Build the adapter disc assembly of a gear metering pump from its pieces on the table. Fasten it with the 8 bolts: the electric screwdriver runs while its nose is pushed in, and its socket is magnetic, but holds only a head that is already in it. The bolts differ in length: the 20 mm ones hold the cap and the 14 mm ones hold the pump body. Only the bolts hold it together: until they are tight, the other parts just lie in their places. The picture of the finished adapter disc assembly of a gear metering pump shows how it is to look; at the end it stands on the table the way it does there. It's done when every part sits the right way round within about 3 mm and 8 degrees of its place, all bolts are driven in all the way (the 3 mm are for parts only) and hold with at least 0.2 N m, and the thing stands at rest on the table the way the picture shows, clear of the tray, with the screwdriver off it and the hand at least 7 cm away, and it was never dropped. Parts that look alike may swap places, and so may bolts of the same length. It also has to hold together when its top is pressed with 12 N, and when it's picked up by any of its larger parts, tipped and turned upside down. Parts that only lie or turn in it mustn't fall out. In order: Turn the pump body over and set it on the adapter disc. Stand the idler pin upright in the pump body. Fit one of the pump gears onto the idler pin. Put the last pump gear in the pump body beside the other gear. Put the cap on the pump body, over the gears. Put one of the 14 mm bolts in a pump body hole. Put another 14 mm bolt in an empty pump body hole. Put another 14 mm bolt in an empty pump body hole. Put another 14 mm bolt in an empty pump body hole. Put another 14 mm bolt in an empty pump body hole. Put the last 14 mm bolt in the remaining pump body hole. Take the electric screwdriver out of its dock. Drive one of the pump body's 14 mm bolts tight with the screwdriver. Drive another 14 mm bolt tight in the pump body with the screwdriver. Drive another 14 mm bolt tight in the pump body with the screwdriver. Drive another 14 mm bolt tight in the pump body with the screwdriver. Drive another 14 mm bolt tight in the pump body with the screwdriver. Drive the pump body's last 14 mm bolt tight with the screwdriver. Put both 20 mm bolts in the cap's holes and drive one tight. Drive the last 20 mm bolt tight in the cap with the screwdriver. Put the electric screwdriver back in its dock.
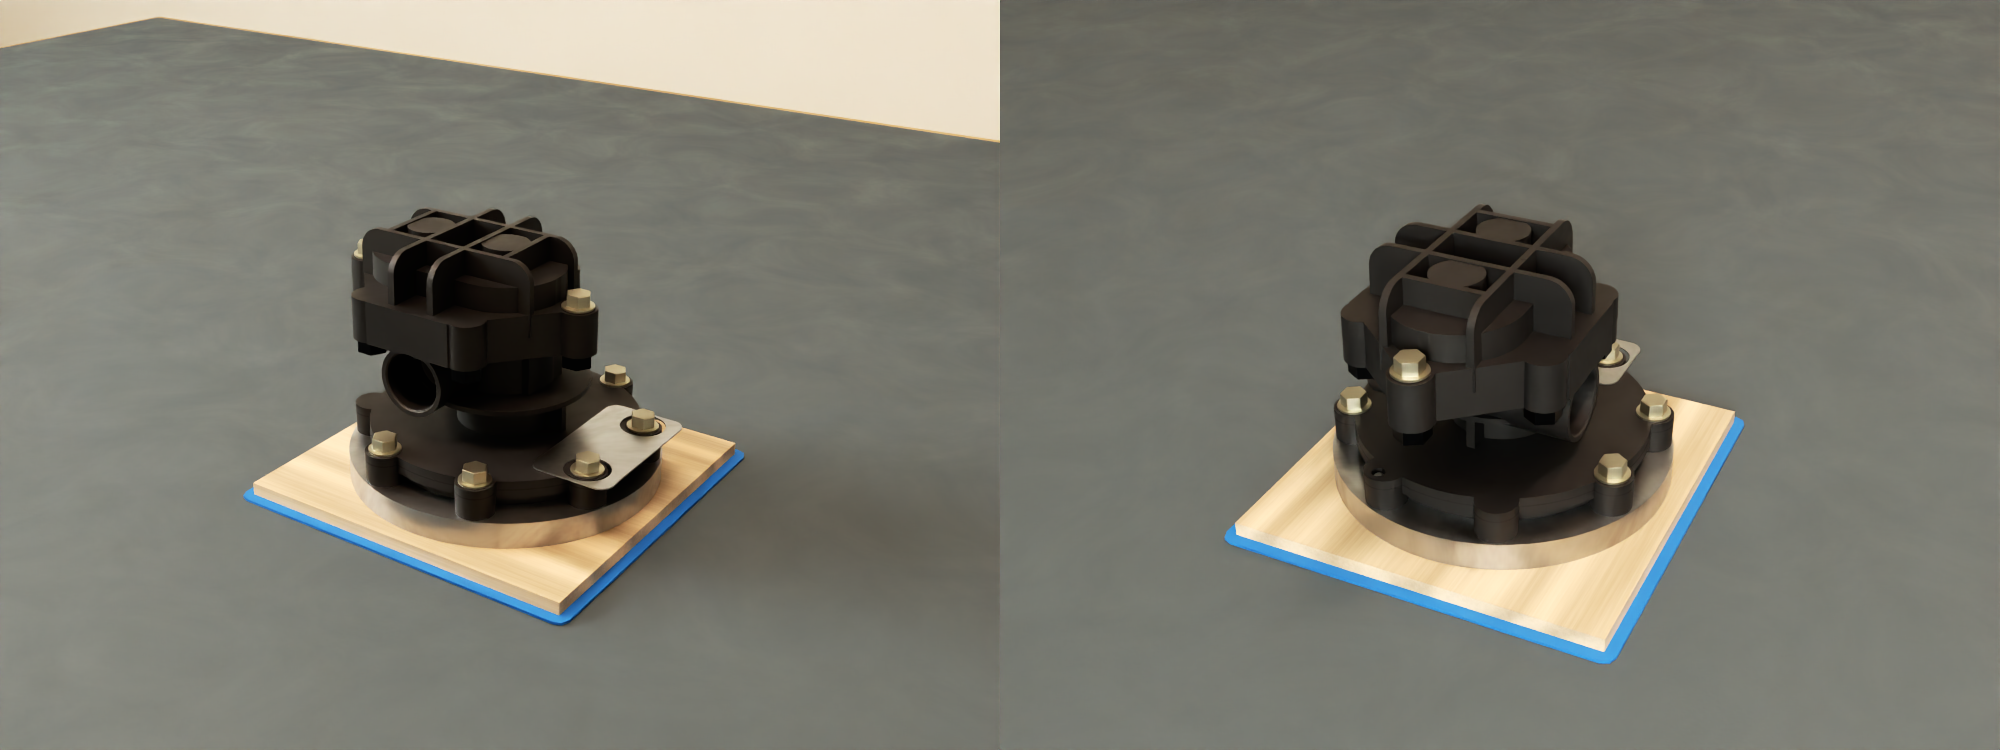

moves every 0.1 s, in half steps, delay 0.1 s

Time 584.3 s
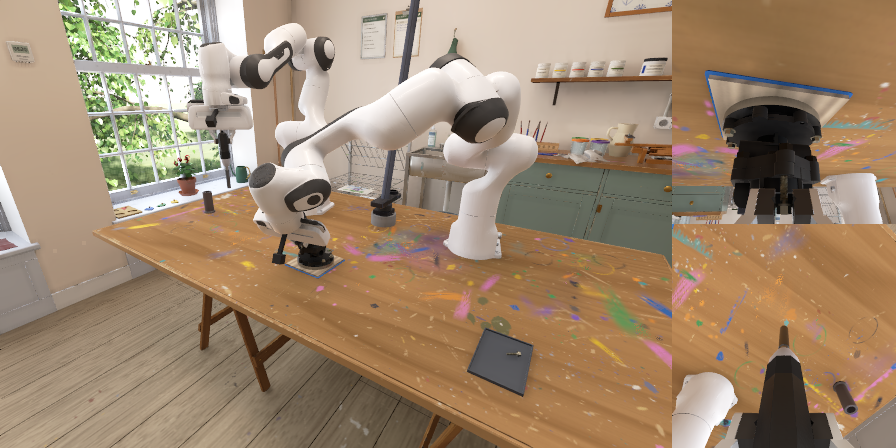C522 R407540526500600500400500498030e473464623 L475603463521582553408499539010e570503440

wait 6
L500504500
L498508500
L498508500
L500508500
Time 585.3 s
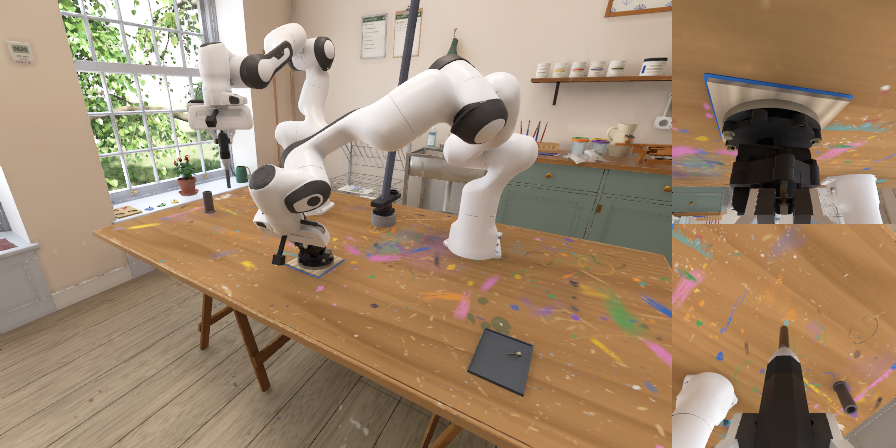C522 R407540526500600500400500498030e473464623 L475603463521582553408499539010e570504440

L500506500
L500506500
hold
L502502500
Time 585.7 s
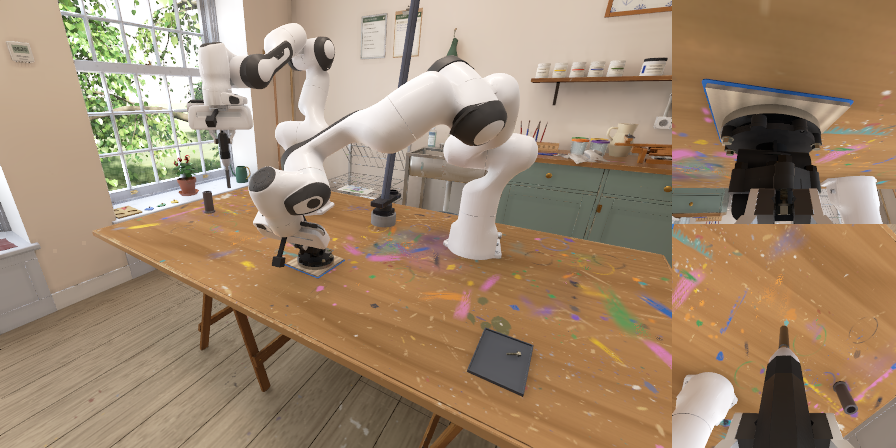C522 R407540526500600500400500498030e473464623 L475605462521582553408499539010e569505440

hold
L500500502
hold
L498502502
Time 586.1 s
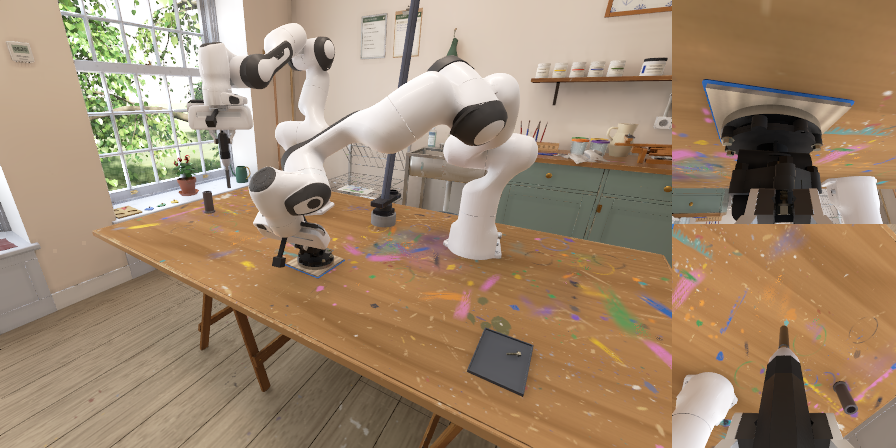C522 R407540526500600500400500498030e473464623 L475605463521582553408499539010e569505440

hold
L498500498
hold
hold
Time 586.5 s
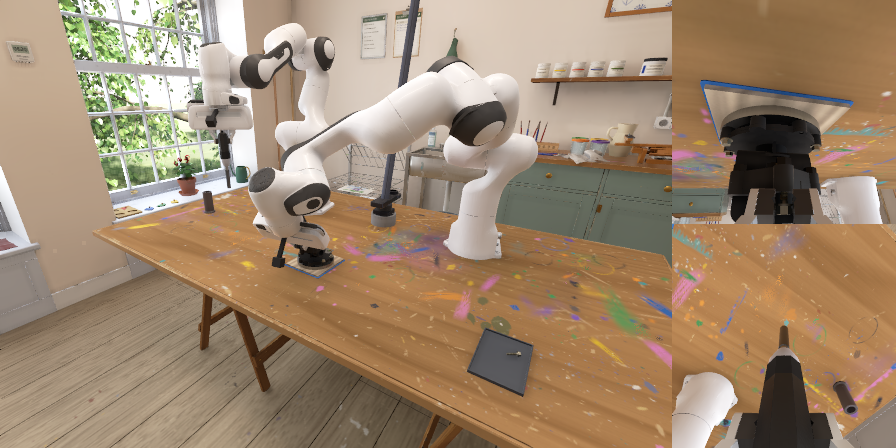C522 R407540526500600500400500498030e473464623 L475605463522582553408499540010e569505440

L500500500
L500500500498500500514
L500500500498500500505
L500500500500500500500
hold
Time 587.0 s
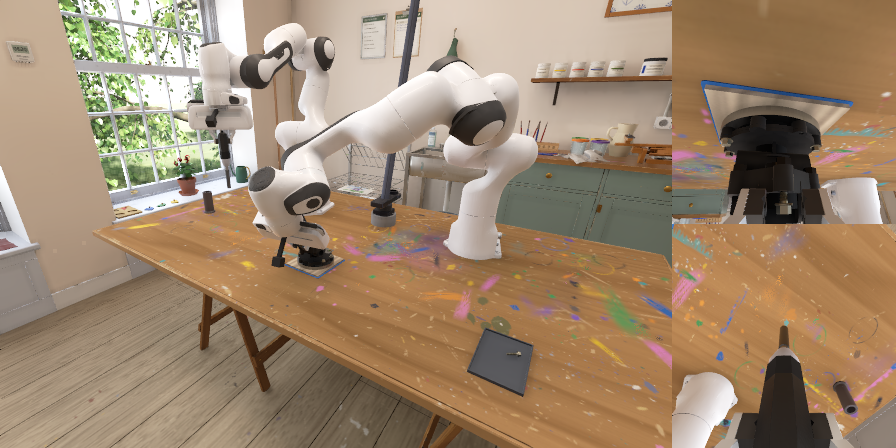C522 R407540526500600500400500498030e473464623 L475605463521583552408499539025e569505440

hold
hold
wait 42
L499488494
L497472488
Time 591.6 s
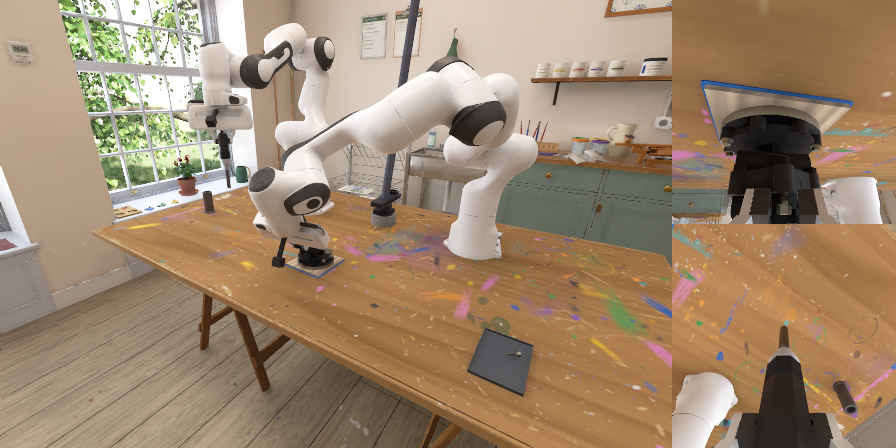C522 R407540526500600500400500498030e473464623 L475605463522582553408499539015e569505440

L492452479
L491440471502498498500
L505440459505490492500
L526452454508480481500
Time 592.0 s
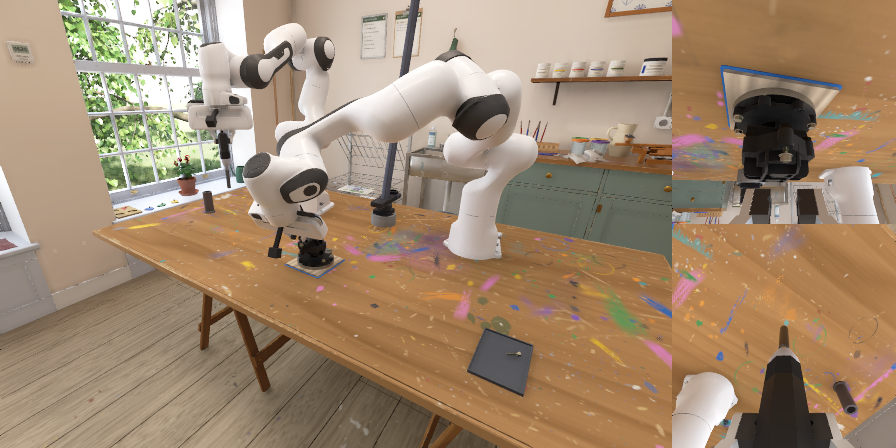C522 R407540526500600500400500498030e473464623 L474595458522582553408499538015e571502441

L546472450514472473500
L556488451517466466500e530508473
L564502450519462462500
L566506450517462460500
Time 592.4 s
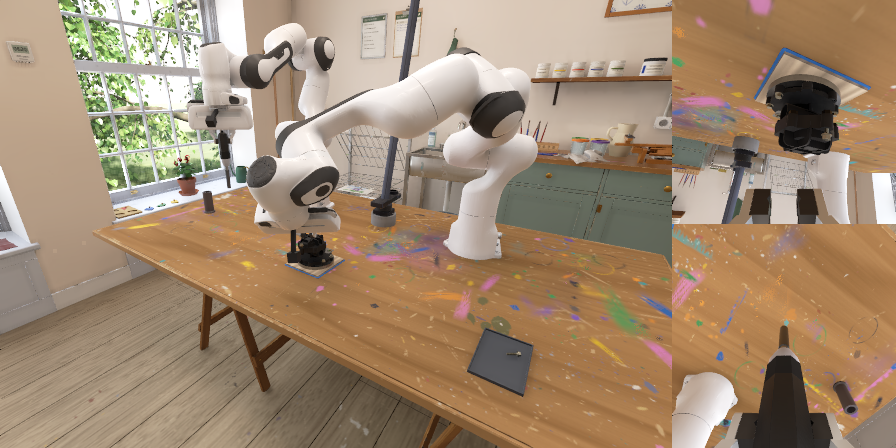C522 R407540526500600500400500498030e473464623 L483589447524571566403516518015e576501438

L566508450515464461500
L564506452515466459500
L562504455515466459500
L560502453515466459500
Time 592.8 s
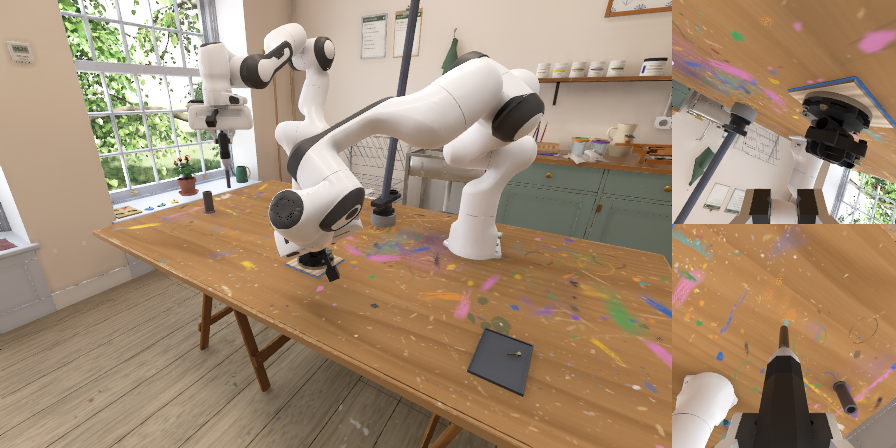C522 R407540526500600500400500498030e473464623 L497591437523557579410543496015e582502433

L560502453512466457500
L560504453510466457500
L557506457508466457500
L555508457509466459500
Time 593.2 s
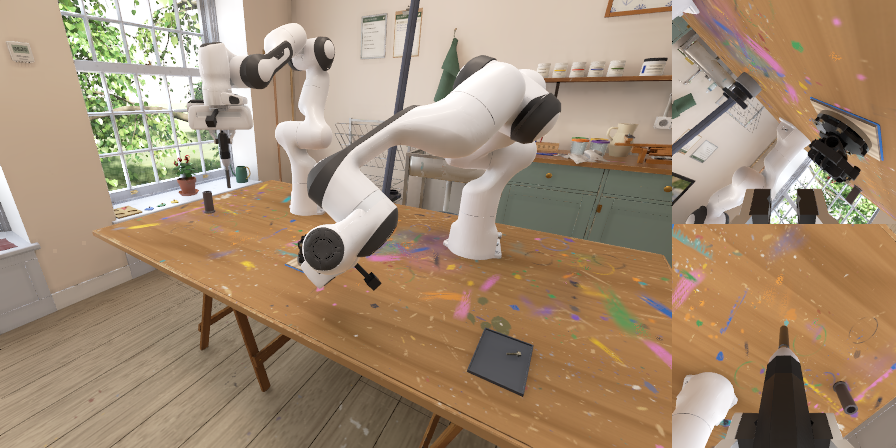C522 R407540526500600500400500498030e473464623 L510591428517543589431570479015e587504430

L551508462509468459500
L549508460509466459500
L545506462509466459500
L543506460507464459500
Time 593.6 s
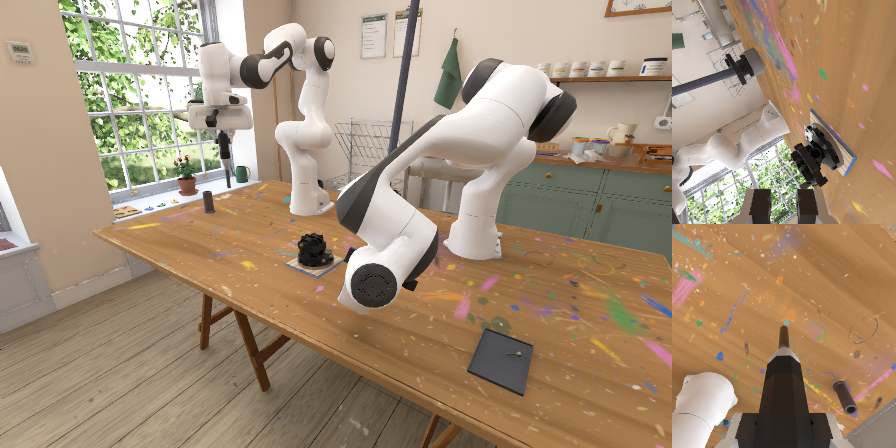C522 R407540526500600500400500498030e473464623 L520593420506534594462588471015e592504428

L543506462507464459500
L543508464507464459500
L541510464505462461500
L537508467505462461500
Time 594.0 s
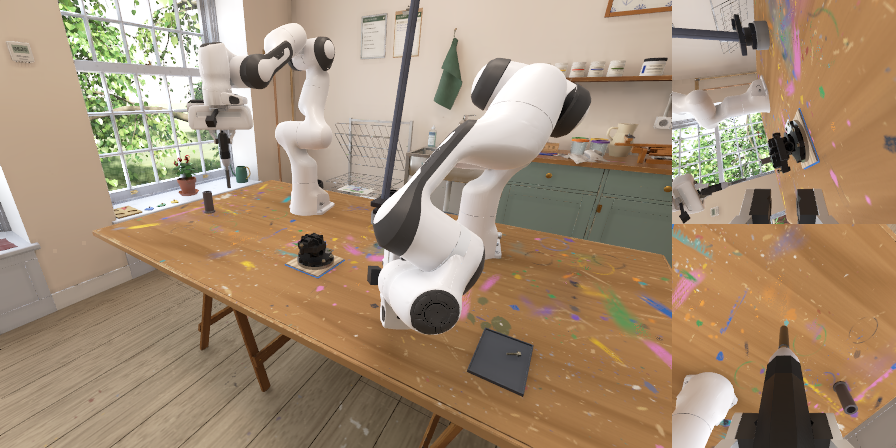C522 R407540526500600500400500498030e473464623 L529594412490530595499595470015e597503427

L537506469507460463500
L538508471507460463500
L538506471507460463500
L536506471509460465500
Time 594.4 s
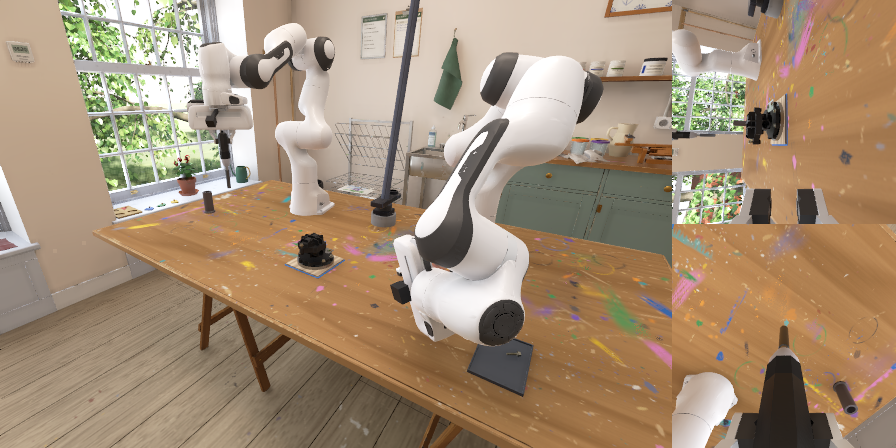C522 R407540526500600500400500498030e473464623 L537596405471531591534592480015e602499428

L538506471509458465500
L538506473509458465500
L540506471511458467500
L544508470511458467500
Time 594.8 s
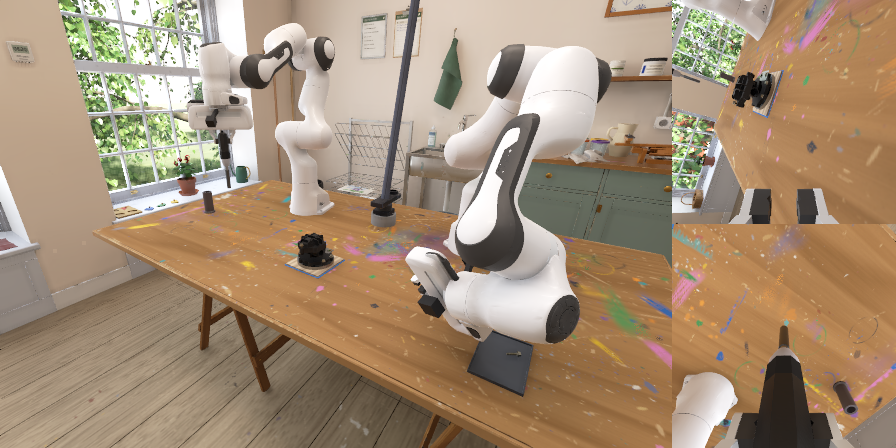C522 R407540526500600500400500498030e473464623 L545597399453534581560580501015e607494431

L546508472511458467500
L546506474513460467500
L552508474515458469500
L554506471513458469500
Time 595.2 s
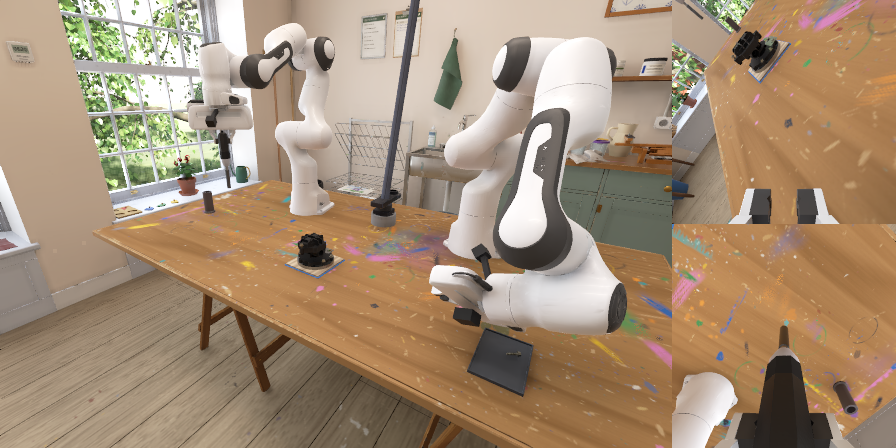C522 R407540526500600500400500498030e473464623 L555599393439540568573562529015e610489434

L556504469513458469500
L556504471515458469500
L560504473515458469500
L560504473516458471500
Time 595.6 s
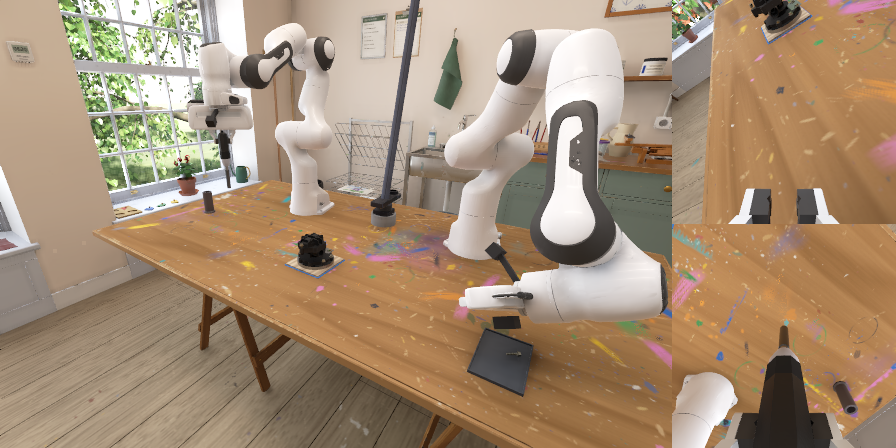C522 R407540526500600500400500498030e473464623 L565600388431547554572543555015e613485438

L560506473514456473500
L566510474514456473500
L570508472514454473500
L572508472514454473500
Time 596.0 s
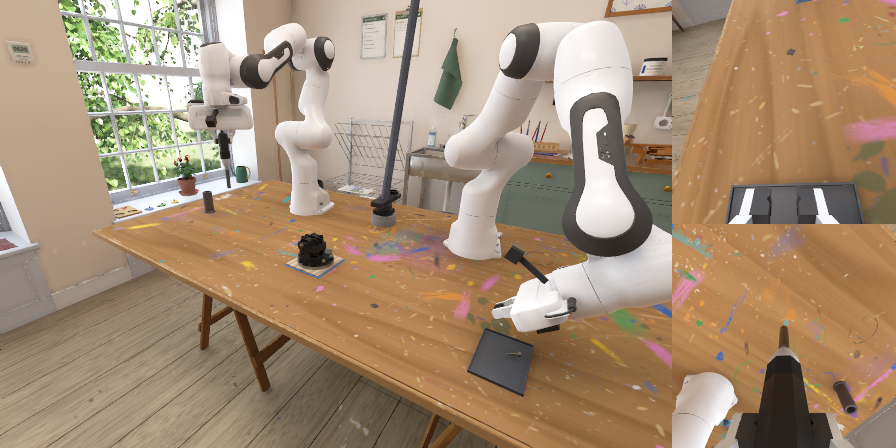C522 R407540526500600500400500498030e473464623 L580601381426558535554518582015e616481442

L570510474512454475500
L566514476512456479500
L549530484509464483500
L527546490505474488500
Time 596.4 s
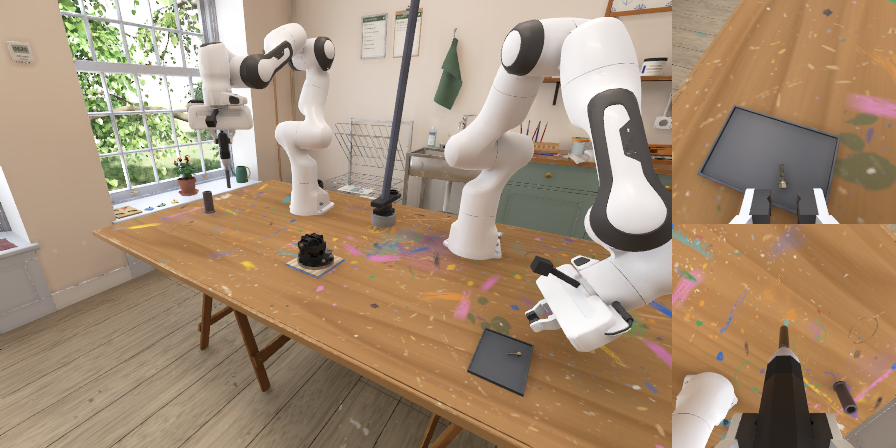C522 R407540526500600500400500498030e473464623 L595604376428568517525502597015e617479445

L504550498503488494500
L494542501
L492524501
hold
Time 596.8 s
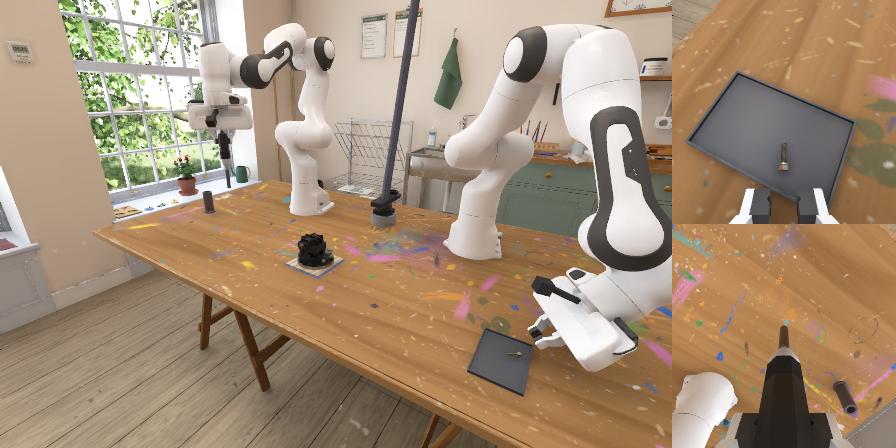C522 R407540526500600500400500498030e473464623 L596613376430570513517499599015e617482441

hold
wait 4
L500500500500498500500
hold
hold
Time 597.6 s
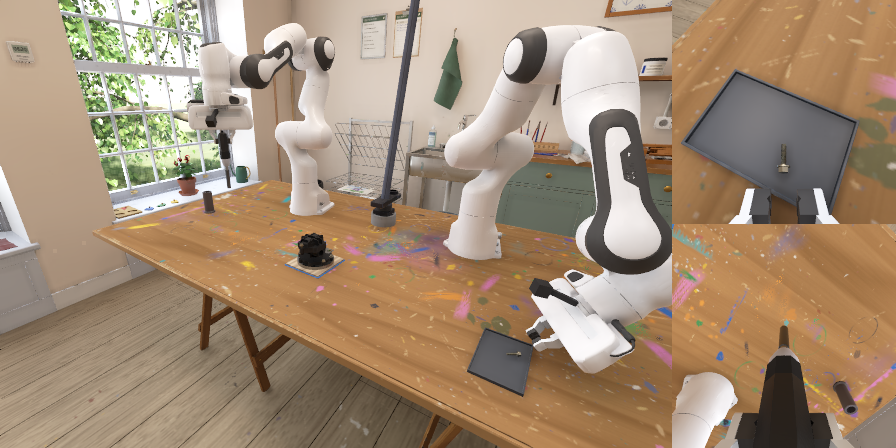C522 R407540526500600500400500498030e473464623 L596614376430570512517500599015e617483440

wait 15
L498502500
L492510501500502500500
L486522501500504500500
L480530504500504500500
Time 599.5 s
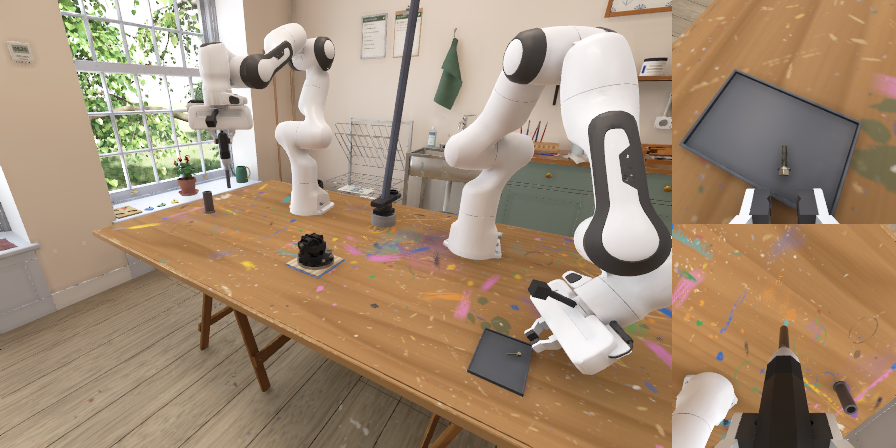C522 R407540526500600500400500498030e473464623 L595615376430570512517500599015e617483440

L480530504
L482524504500502500500
L486518501
L490512501
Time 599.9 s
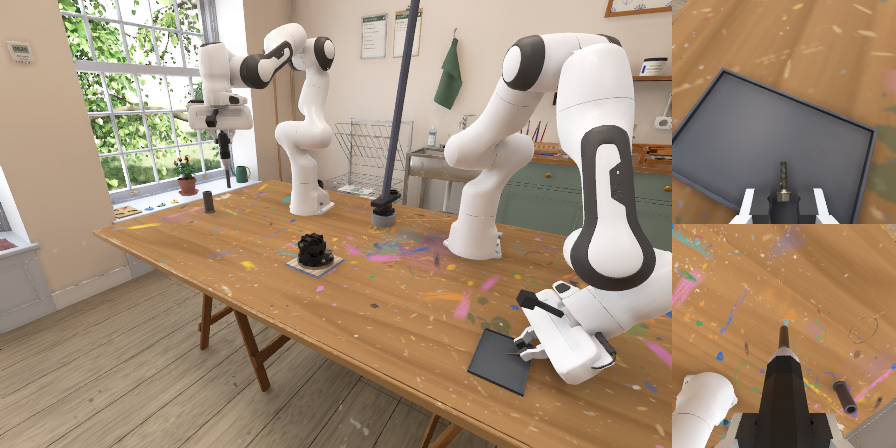C522 R407540526500600500400500498030e473464623 L591621376430570514519500598015e616487436

hold
L500502500
hold
L500502500
hold
hold
L500502500
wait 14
L500502500500500500484
hold
hold
hold
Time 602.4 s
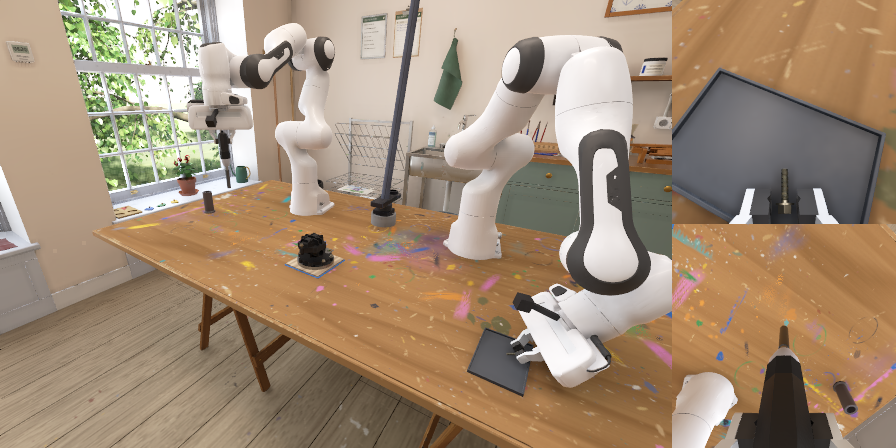C522 R407540526500600500400500498030e473464623 L590622376430570514519500598015e615488435

hold
hold
hold
hold
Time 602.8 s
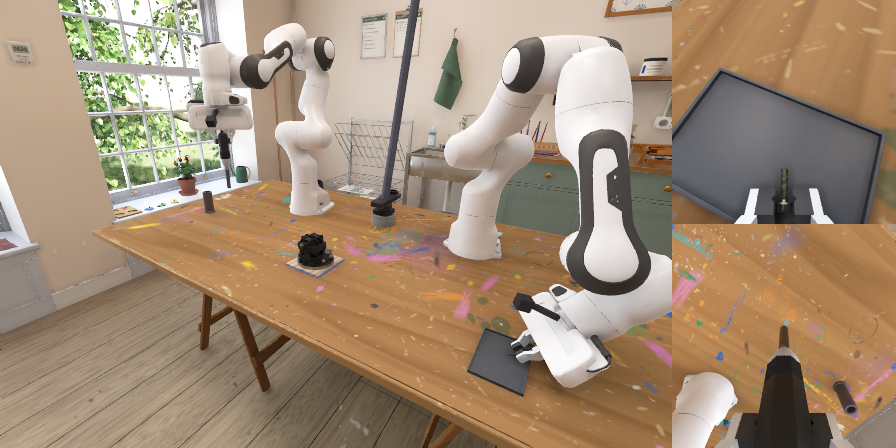C522 R407540526500600500400500498030e473464623 L590622376430570514519500598010e615488435

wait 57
L500498500
L500484500
L496466498498500498500
L481448492496504494500
L461446487493510491500
L434456478487516485500
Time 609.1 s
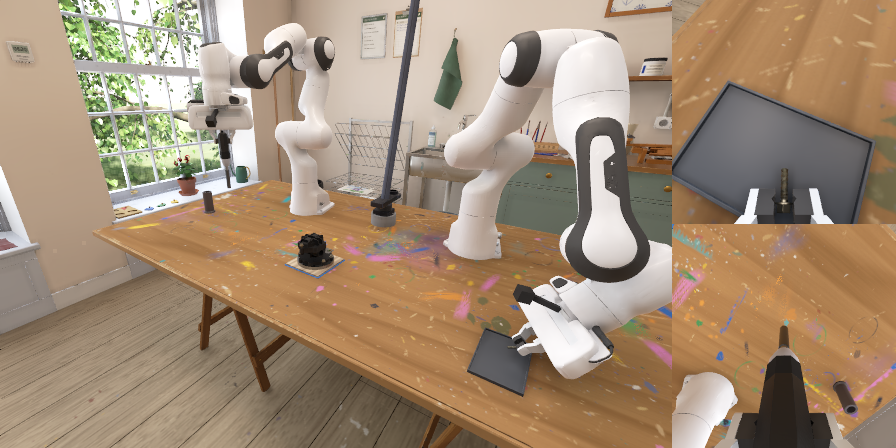C522 R406540526500600500400500498030e473464623 L589616376431572513520501598010e614484439

L413470473480522482500
L399480474476526480500
L396482477474528478500
L392484483472530478500
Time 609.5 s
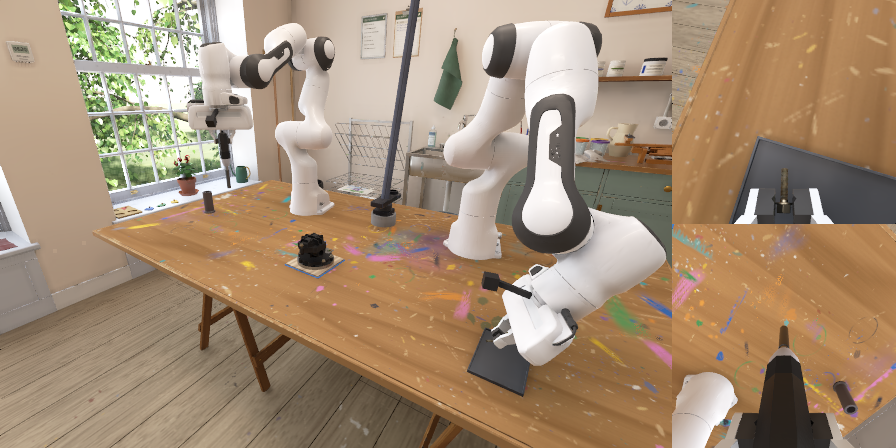C522 R407540526500600500400500498030e473464622 L573609370443581513535509593010e606480444

L391484489470534480500
L394490499466536483500
L394494509465538485500
L397496517463540487500
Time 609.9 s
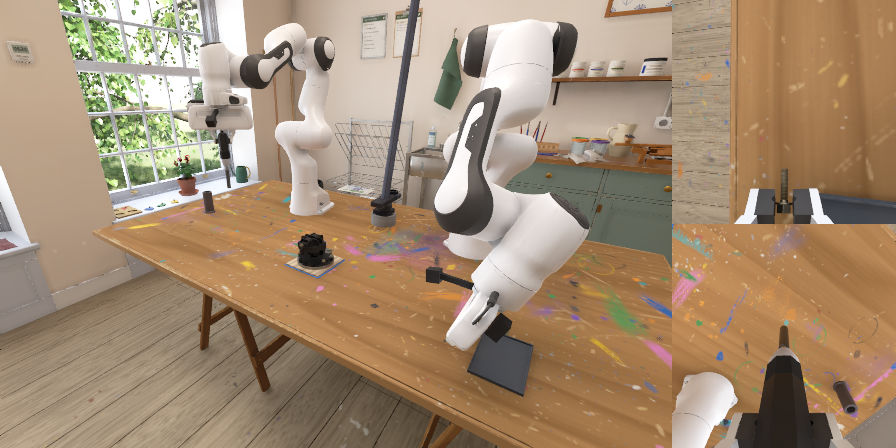C522 R407540526500600500400500498030e473464623 L550605368457590507558521579010e595480447

L400498523463540489500
L402498532461540491500
L405496542461540491500
L412494552461538493500
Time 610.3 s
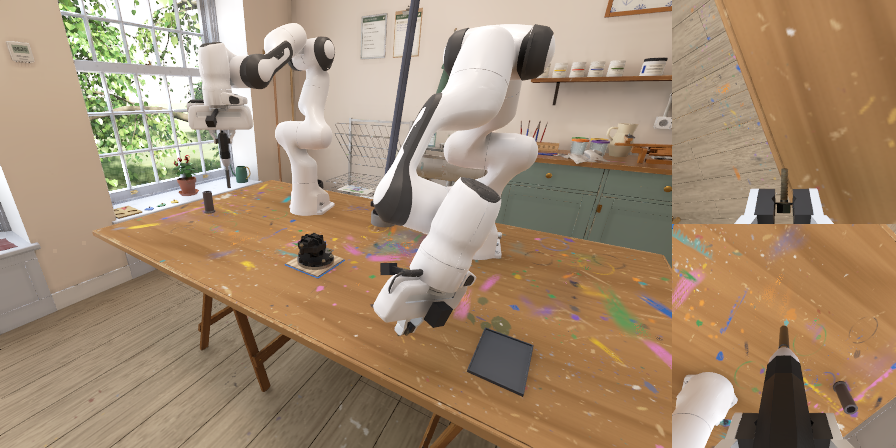C522 R407540526500600500400500498030e473464623 L532605372465594496577531555010e586481450

L417494563461538495500
L424494571459538495500
L428494578461538493500
L435494588463536493500
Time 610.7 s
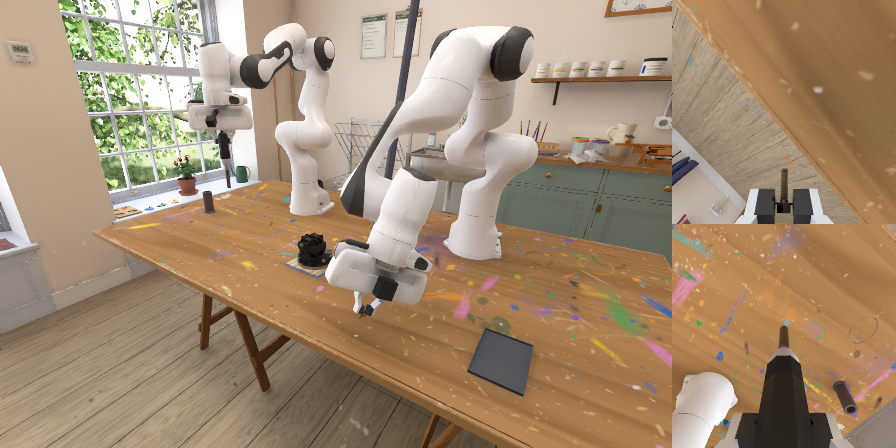C522 R407540526500600500400500498030e473464623 L511603385465591477591539516010e579481455

L442490595465536495500
L452488598469534495500
L460488598473530494500
L468488601475528494500
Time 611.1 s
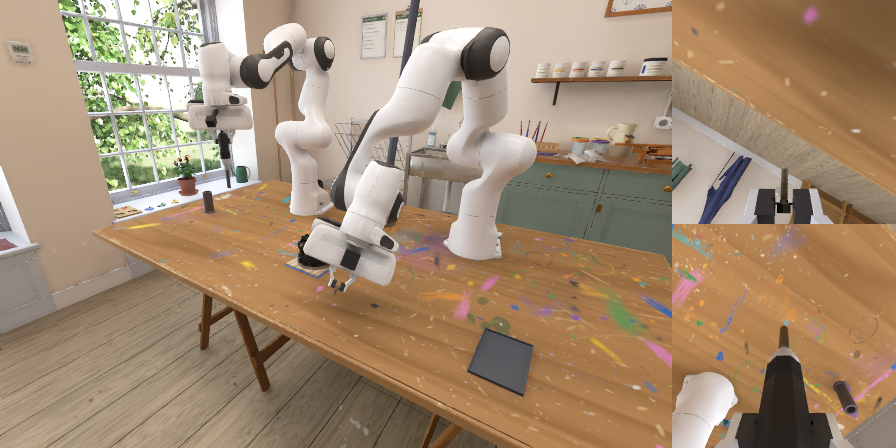C522 R407540526500600500400500498030e473464623 L499600404461585465592534482010e572480465

L477486602477526492500
L481482602481524492500
L485482602483522491500
L489484603487520491500
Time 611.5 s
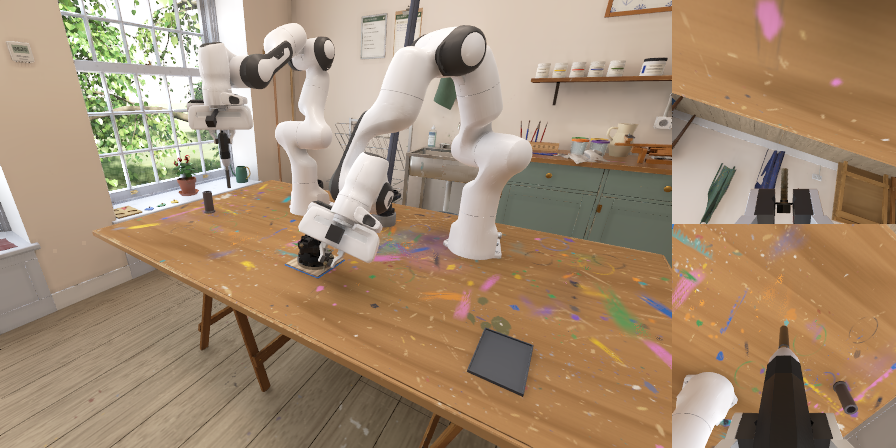C522 R407540526500600500400500498030e473464623 L493597426458581460588525459010e567478479

L493484607489518491500
L497482605491518491500
L501482604491518493500
L505480604493516493500
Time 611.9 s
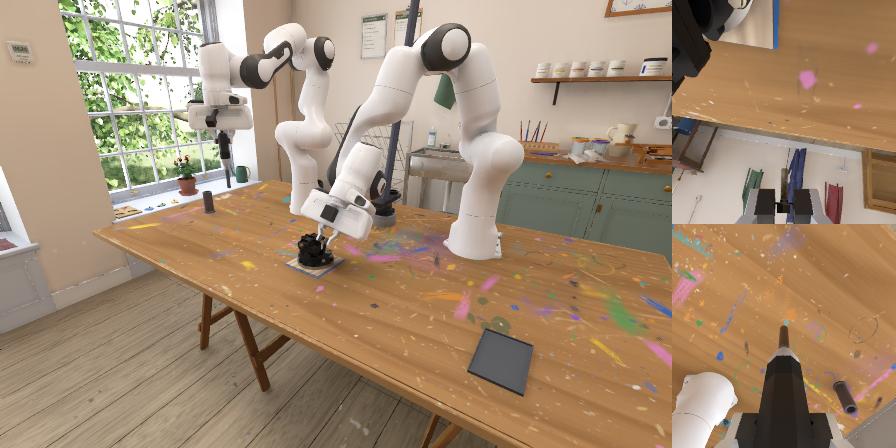C522 R407540526500600500400500498030e473464622 L491593448456580459581516444010e568475495

L507480606495516490500
L511480605495516490500
L513486601497514490500
L505504588497512492500
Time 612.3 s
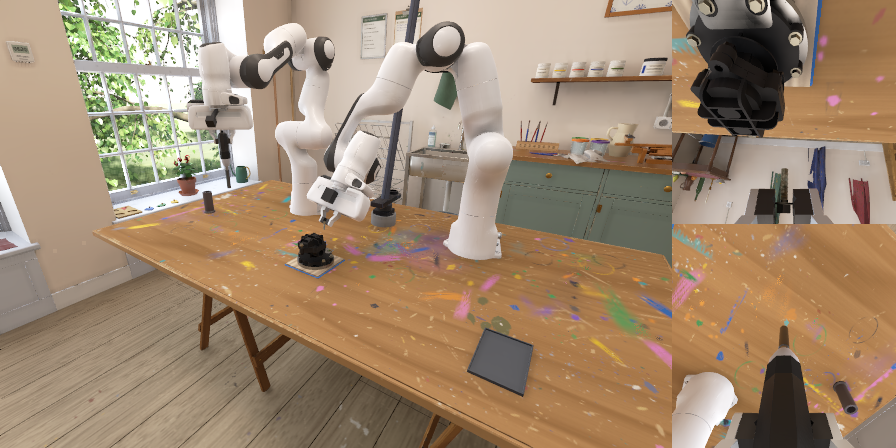C522 R407540526500600500400500498030e473464622 L492588470455580461574509433010e573472507

L496524569499512492500
L487546531
L478552504
L481550490
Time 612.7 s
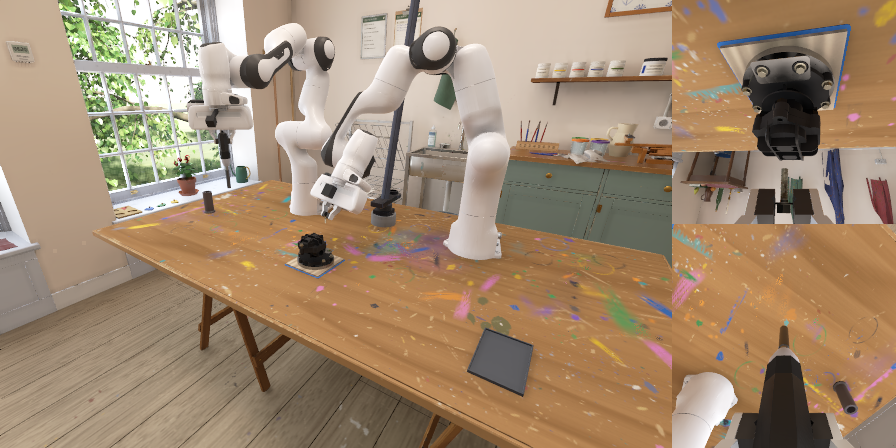C522 R407540526500600500400500498030e473464623 L492591484456582463569504428010e571474513

L485532493
L494516495
hold
hold
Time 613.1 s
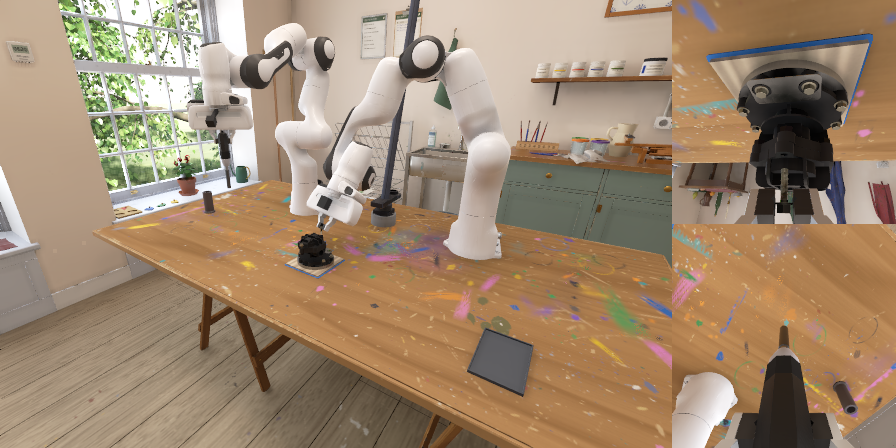C522 R407540526500600500400500498030e473464623 L489599482456582463569504428010e565479514

L500500500
hold
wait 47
L500502502500502500500
L498506502498504498500
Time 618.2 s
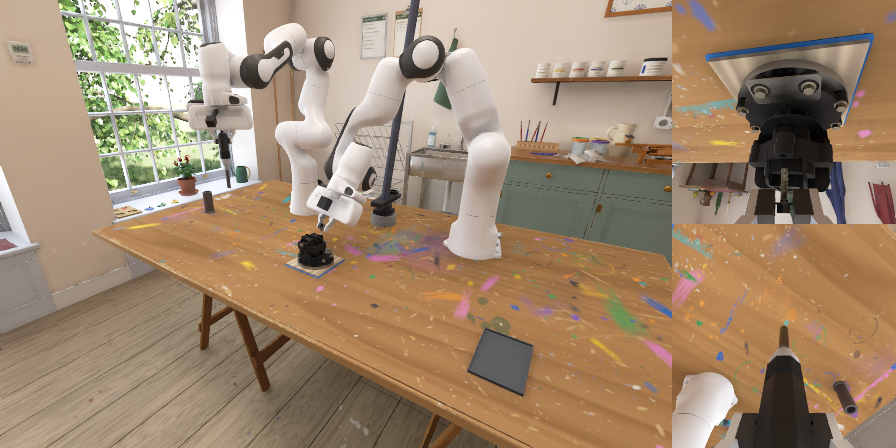C522 R407540526500600500400500498030e473464623 L489599482456582464569505428010e565479513

L498508502498506496500
L498508502498506496500
L498506502
L500504502
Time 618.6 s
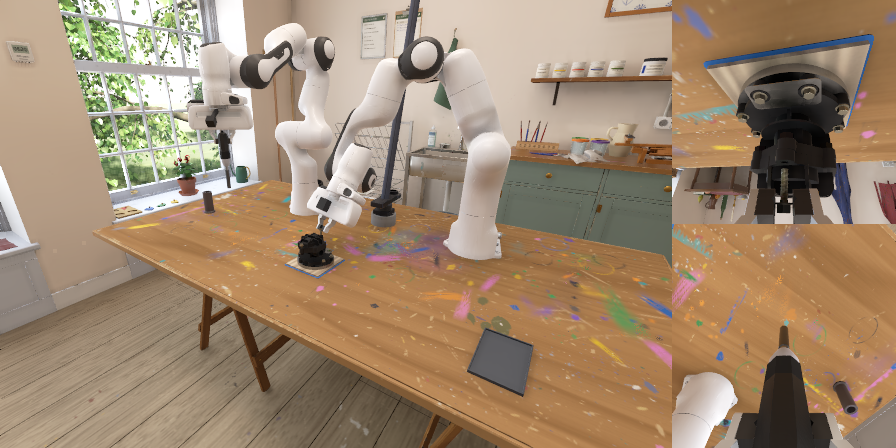C522 R407540526500600500400500498030e473464623 L489601482456583464566502425010e564479514

L500502500
L500502500
L500504500
L500502502
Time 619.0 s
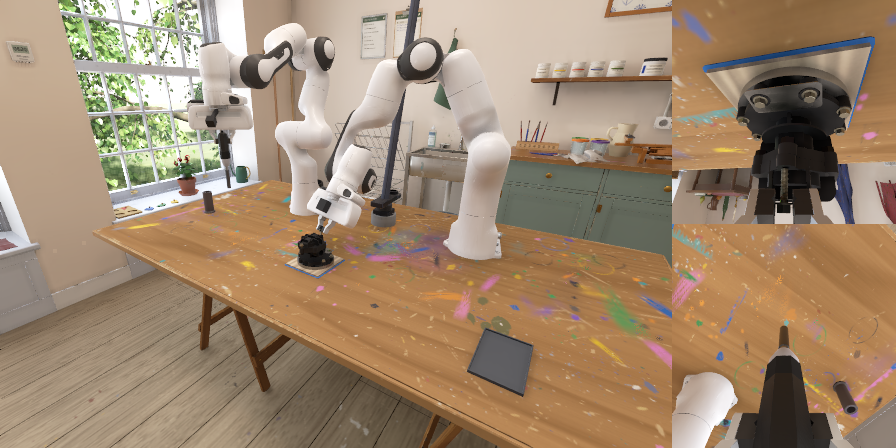C522 R407540526500600500400500498030e473464623 L489601482456583464566502425010e564480514

hold
L498500498
L498500496
L499500494
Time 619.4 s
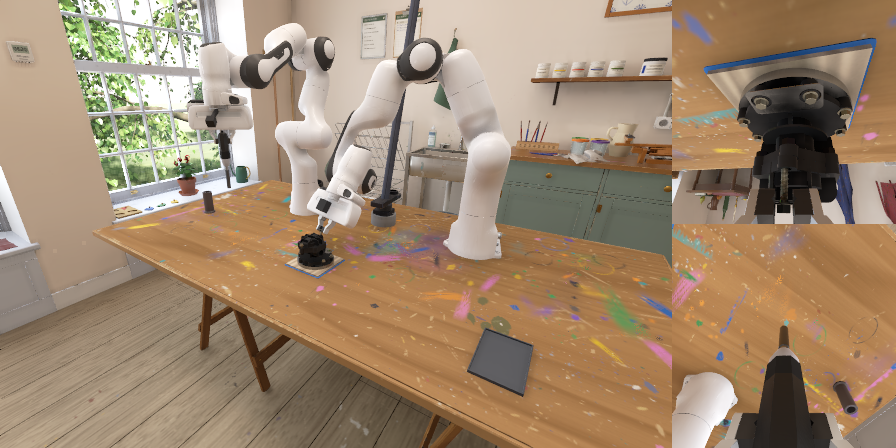C522 R407540526500600500400500498030e473464623 L489602483456583464566502425010e564480514

L504500498
L506502499
L504502504
hold
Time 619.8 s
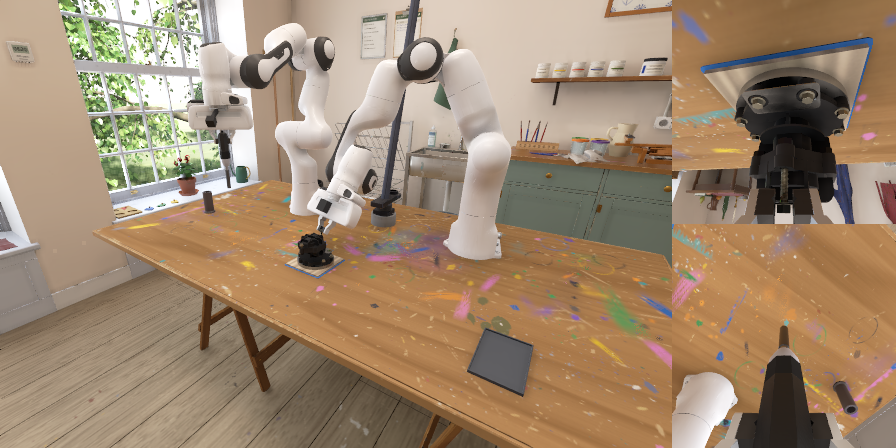C522 R407540526500600500400500498030e473464623 L489602482456583464566502425010e564480513

L498502502
L496502500
L498502498
L498504498
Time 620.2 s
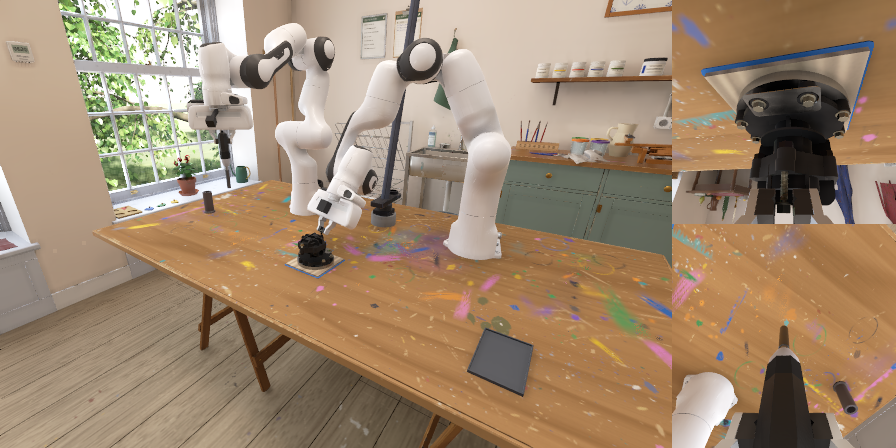C522 R407540526500600500400500498030e473464623 L489602482457583464566502425010e563480513

L500504500
hold
L500500500
hold
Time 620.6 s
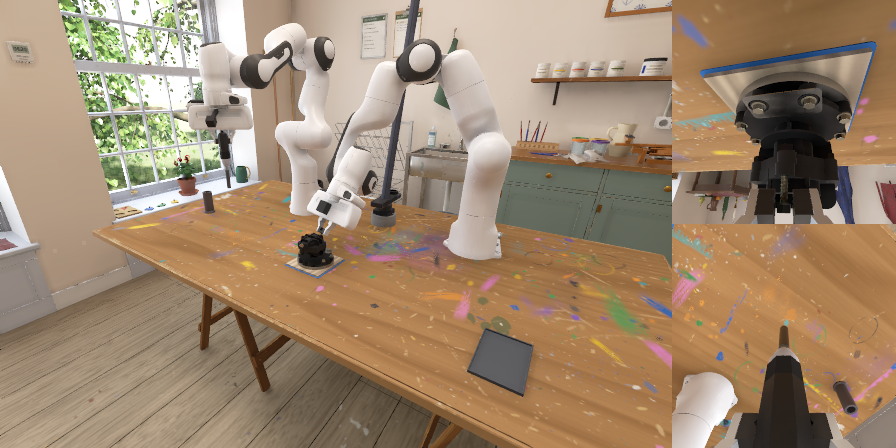C522 R407540526500600500400500498030e473464623 L489603482456583464566502425010e563481513

hold
hold
hold
hold
